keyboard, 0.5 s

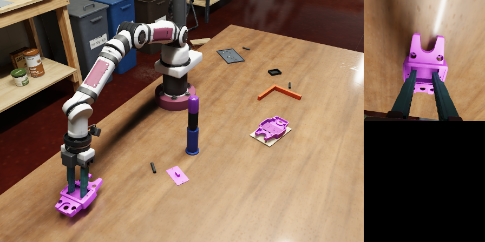R -288 704 602, -13 96 -23, 90 1 -44, 31. Camera 1528, 0 61 79, 100 0 0

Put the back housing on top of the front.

> d101 r15 s9 i2 q20 z13
